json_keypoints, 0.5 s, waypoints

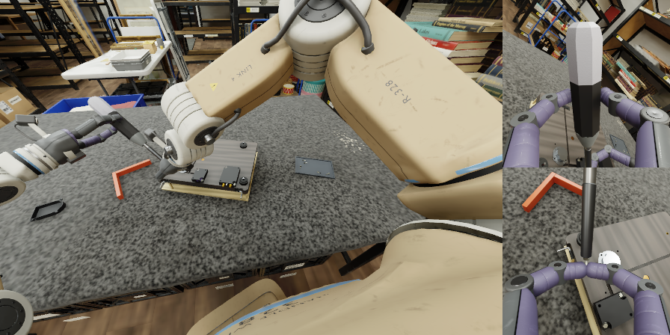R 533 -1 886, 65 26 -71, 49 -86 14, 0, tips 0 -7 130, 0 6 131. L 624 79 1010, 55 -83 -2, -56 -39 73, 25, tips 0 21 145, 0 -21 146. Base. Head -29 46. Camera 107 -39 1246, 61 -34 -72, -49 -87 0
{"right": {"points": [454.1, -32.1, 971.4, 527.6, 7.5, 884.7, 537.4, -9.7, 887.5], "thumb": [0.0, -6.7, 129.9], "index": [0.0, 6.0, 130.7]}, "left": {"points": [557.6, 179.2, 1012.5, 611.1, 70.3, 1026.6, 636.5, 87.9, 993.7], "thumb": [0.0, 21.0, 144.8], "index": [0.0, -20.7, 146.1]}, "base": [0.0, 0.0, 0.000], "head": [-0.513, 0.796]}

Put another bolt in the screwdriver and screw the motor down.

{"right": {"points": [446.3, -13.3, 968.6, 530.2, 8.9, 885.1, 537.7, -8.9, 890.3], "thumb": [0.0, -2.7, 126.9], "index": [0.0, -2.0, 125.7]}, "left": {"points": [557.6, 179.9, 1013.2, 615.3, 73.9, 1021.7, 632.2, 85.6, 999.9], "thumb": [0.0, -7.9, 130.9], "index": [0.0, 23.4, 119.1]}}
